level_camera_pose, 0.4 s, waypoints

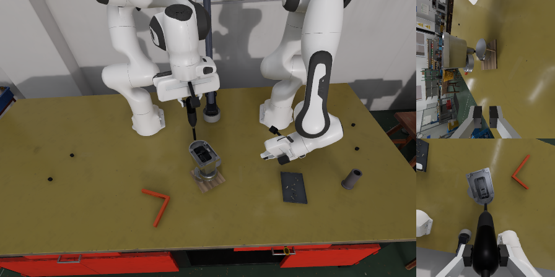R -81 475 600, 0 100 0, -96 0 -28, 33. L 197 720 546, -84 54 -1, 51 81 29, 9. Camera 884, -3 74 67, 100 4 0
R480619400500600500404500472033 L549680386416554499551581529009

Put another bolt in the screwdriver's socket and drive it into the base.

R480622400500600500404500471023 L556683386425566499565574484010
